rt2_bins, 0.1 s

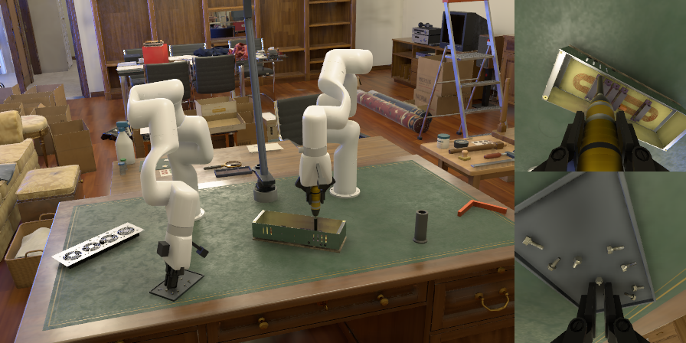R 549 -434 31, 11 -27 -96, 93 36 0, 8. L 441 63 184, 0 0 -100, -12 -99 0, 33. Camera 1867 -446 856, -91 20 -36, 24 97 -5

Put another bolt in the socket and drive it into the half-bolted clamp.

0 128 128 128 128 128 128 229 128 128 128 128 128 128 255
